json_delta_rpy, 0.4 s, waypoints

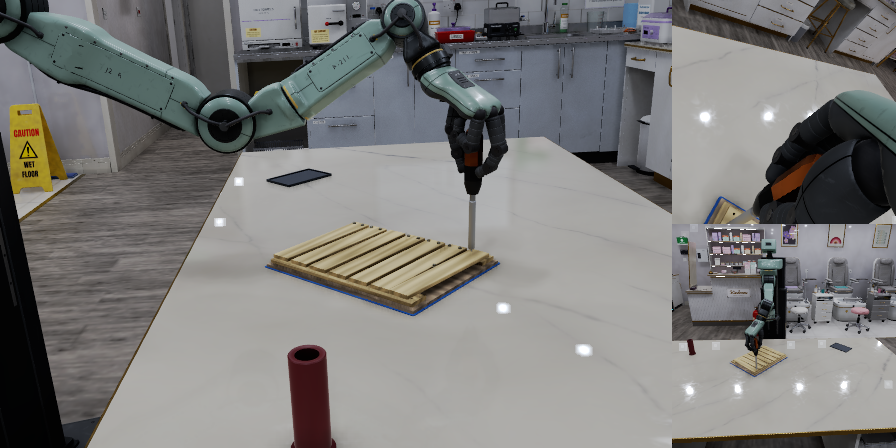R 838 110 176, 0 1 -100, 86 -51 -1, 19, tips 21 38 148, 31 74 149, 9 78 149, -13 51 67. Base. Camera 870 -999 445, -23 92 -32, 97 22 -5

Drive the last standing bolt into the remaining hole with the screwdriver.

{"arm": {"position": {"x": -4.1, "y": -6.5, "z": 25.4}, "rotation": {"roll": 0.0, "pitch": -0.2, "yaw": 0.0}, "grip": 0.04, "thumb": {"thumb_x": 3.3, "thumb_y": 37.9, "thumb_z": -16.0}, "index": {"index_x": -2.6, "index_y": -17.0, "index_z": -6.3}, "middle": {"middle_x": -1.3, "middle_y": -18.8, "middle_z": -8.9}, "ring": {"ring_x": 0.0, "ring_y": 0.0, "ring_z": -0.1}}}
